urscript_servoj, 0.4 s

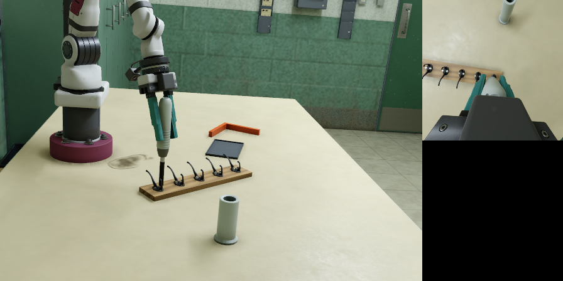R joints 47 9 134 -9 20 1, 235 -259 908, 22 -26 -94, -76 -65 1, 30. Camera 238 -1351 1252, 9 95 -31, 99 -7 8
servoj([0.8204, 0.1499, 2.3444, -0.1534, 0.3473, 0.0235])
rq_move(161)

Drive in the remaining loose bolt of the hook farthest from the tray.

servoj([0.8191, 0.1628, 2.3499, -0.1516, 0.3271, 0.0347])
rq_move(255)
